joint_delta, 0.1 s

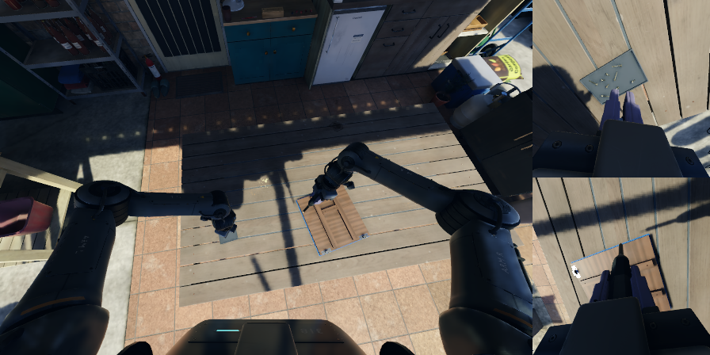R joints 61 43 -88 89 -74 -7 34, 416 -220 238, -18 15 -97, 97 16 -16, 29. L joints 63 29 -119 98 -58 -28 44, 296 182 135, -6 11 -99, -91 41 10, 10. Torso joints 735. Base. Head 0 69. Camera 216 0 1002, 36 0 -93, 0 -100 0

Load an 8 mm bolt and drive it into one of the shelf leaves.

R539500467502495459374471 L495518446511587466317501
